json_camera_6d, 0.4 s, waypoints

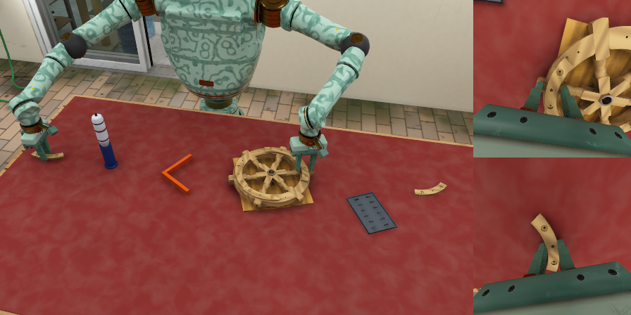R -695 -11 1444, 1 73 68, -11 68 -73, 22. L 230 32 1340, 1 74 67, -99 10 -10, 36. Base. Camera 985, -1 -73 -68
{"right": {"position": [-0.695, -0.011, 1.444], "rotation": [0.994, 0.065, -0.086, -0.107, 0.678, -0.727], "gripper": 0.022}, "left": {"position": [0.230, 0.032, 1.340], "rotation": [0.141, 0.667, -0.732, -0.990, 0.099, -0.100], "gripper": 0.036}, "base": [0.000, 0.000, 0.000]}

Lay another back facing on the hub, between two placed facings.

{"right": {"position": [-0.695, -0.018, 1.438], "rotation": [0.994, 0.065, -0.086, -0.107, 0.677, -0.728], "gripper": 0.000}, "left": {"position": [0.230, 0.031, 1.341], "rotation": [0.139, 0.667, -0.732, -0.990, 0.098, -0.099], "gripper": 0.037}, "base": [0.000, 0.000, 0.000]}
